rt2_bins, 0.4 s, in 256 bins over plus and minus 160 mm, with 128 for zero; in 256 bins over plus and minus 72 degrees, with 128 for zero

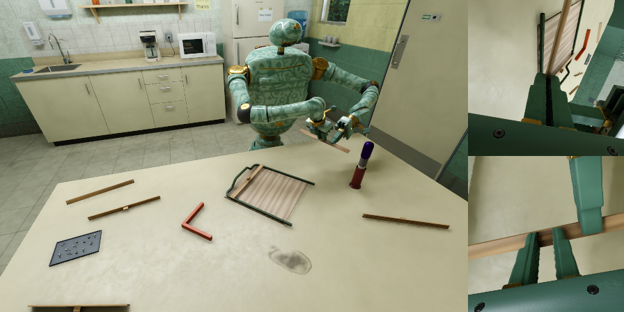R 476 80 149, -18 46 -87, 93 37 0, 17. L 516 113 140, 32 -80 -50, 18 -47 86, 3. Base. Camera 1305 -548 692, -81 18 -55, 24 97 -3

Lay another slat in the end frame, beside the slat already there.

0 128 128 128 128 128 128 229 128 128 128 128 128 128 208 128 128 128
